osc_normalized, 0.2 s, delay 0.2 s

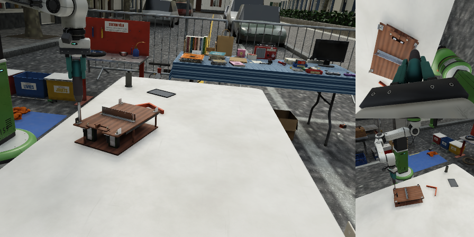R 597 -382 1016, 1 -1 -100, -94 -35 0, 32. Base. Camera 1051 -1331 1266, -9 93 -36, 99 13 7

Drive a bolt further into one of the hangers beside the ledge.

[0.002, 0.001, 0.007, -0.005, 0.007, -0.013, 1.00, 0.000, 0.000, 0.000]
